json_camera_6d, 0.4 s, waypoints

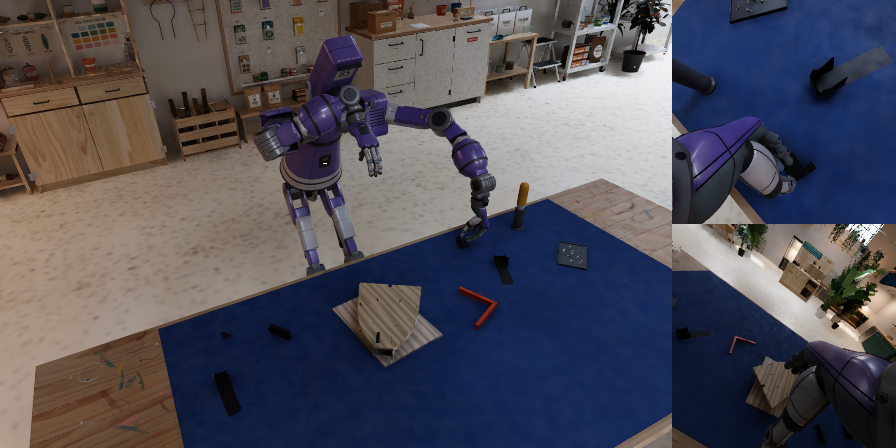R 109 -194 1559, 5 84 54, 43 48 -77, 96, tips 15 -12 123, 21 106 124, 4 106 125, -13 107 122. L 499 48 1838, -61 71 35, -78 -46 -43, 15, tips 15 -32 125, 24 -62 126, 6 -62 126, -10 -40 66. Base. Camera 1104, -5 -84 -54
{"right": {"position": [0.109, -0.194, 1.559], "rotation": [0.903, -0.268, 0.335, 0.427, 0.476, -0.769], "gripper": 0.096, "thumb": [0.015, -0.012, 0.123], "index": [0.021, 0.106, 0.124], "middle": [0.004, 0.106, 0.125], "ring": [-0.013, 0.107, 0.122]}, "left": {"position": [0.499, 0.048, 1.838], "rotation": [0.142, 0.532, -0.835, -0.778, -0.462, -0.426], "gripper": 0.015, "thumb": [0.015, -0.032, 0.125], "index": [0.024, -0.062, 0.126], "middle": [0.006, -0.062, 0.126], "ring": [-0.010, -0.040, 0.066]}, "base": [0.000, 0.000, 0.000]}

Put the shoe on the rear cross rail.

{"right": {"position": [0.109, -0.194, 1.559], "rotation": [0.903, -0.269, 0.335, 0.427, 0.476, -0.769], "gripper": 0.096, "thumb": [0.015, -0.012, 0.123], "index": [0.021, 0.106, 0.124], "middle": [0.004, 0.106, 0.125], "ring": [-0.013, 0.107, 0.122]}, "left": {"position": [0.487, 0.063, 1.845], "rotation": [0.143, 0.530, -0.836, -0.779, -0.460, -0.425], "gripper": 0.015, "thumb": [0.015, -0.032, 0.125], "index": [0.024, -0.061, 0.125], "middle": [0.006, -0.062, 0.126], "ring": [-0.010, -0.040, 0.066]}, "base": [0.000, 0.000, 0.000]}
